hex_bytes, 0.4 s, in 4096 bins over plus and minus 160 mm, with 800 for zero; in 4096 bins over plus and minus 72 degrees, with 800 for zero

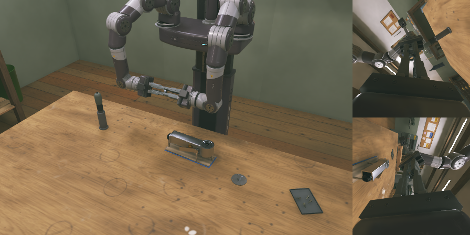R -67 630 1142, 88 0 -48, 19 -92 34, 16. L -46 629 1129, -87 1 48, -35 68 -64, 16. Base. Camera 861, -1 56 83, 100 1 0

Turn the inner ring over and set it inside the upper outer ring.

8048037F9800800800B3C800800800800800800FF5800800800
